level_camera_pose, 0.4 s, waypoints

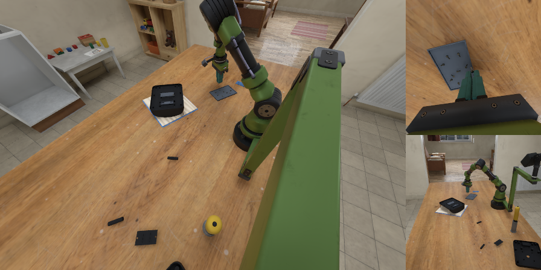R 101 471 755, 8 99 11, -47 -6 88, 6. Camera 537, 0 81 59, 100 0 0
R525618439508599511453494588006

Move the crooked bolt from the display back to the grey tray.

R537627437501600500460500592000
